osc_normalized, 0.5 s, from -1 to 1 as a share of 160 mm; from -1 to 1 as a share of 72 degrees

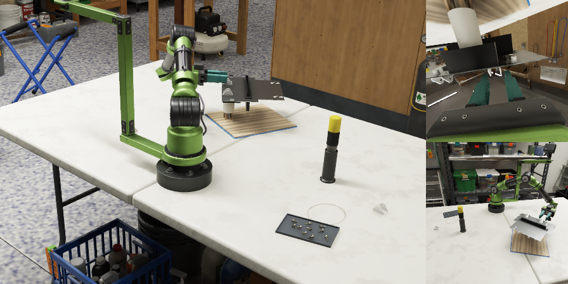R 460 232 917, 64 -76 -5, 76 65 -1, 34. Camera -1131 -1054 1618, 69 58 -43, 65 -76 3

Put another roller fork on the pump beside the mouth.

[0.027, -0.029, 0.087, 0.263, 0.216, -0.006, 0.16]
